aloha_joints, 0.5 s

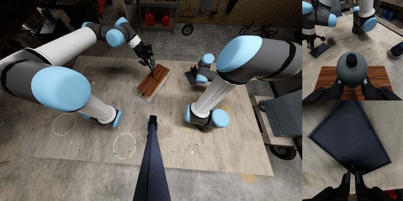R joints -10 13 138 173 92 4, 543 -373 47, 36 -9 -93, 24 97 0, 10. L joints 12 -1 108 89 45 -116, 396 37 282, -36 -64 -68, -86 50 -2, 31. Camera -103 4 839, 37 3 -93, 7 -100 0
[0.214, -0.018, 1.879, 1.548, 0.792, -2.017, 0.36, -0.168, 0.234, 2.408, 3.021, 1.600, 0.074, 0.12]

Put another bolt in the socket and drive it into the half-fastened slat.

[0.214, -0.019, 1.877, 1.546, 0.791, -2.018, 0.12, -0.180, 0.253, 2.416, 3.049, 1.578, 0.016, 0.12]
